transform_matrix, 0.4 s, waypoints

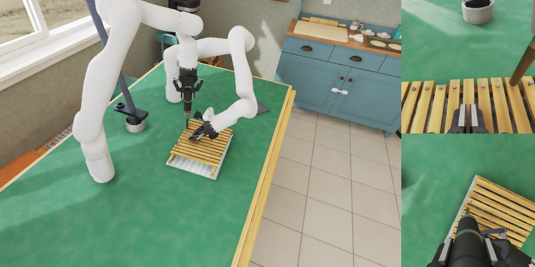R 275 58 259, 0 0 -100, 87 49 0, 36. L 334 -2 71, -70 -12 -70, -8 99 -10, 4. Camera 678 -801 889, -26 69 -67, 92 40 5
right matrix: -0.489 0.872 0.005 0.275 0.872 0.489 -0.004 0.058 -0.006 0.002 -1.000 0.259; gripper: 0.036
left matrix: -0.707 -0.076 -0.703 0.334 0.017 0.992 -0.124 -0.002 0.707 -0.100 -0.700 0.071; gripper: 0.004

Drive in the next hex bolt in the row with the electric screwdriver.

right matrix: -0.496 0.868 0.006 0.275 0.868 0.496 -0.002 0.059 -0.004 0.004 -1.000 0.259; gripper: 0.026
left matrix: -0.716 -0.076 -0.694 0.334 0.016 0.992 -0.126 -0.001 0.698 -0.101 -0.709 0.066; gripper: 0.008
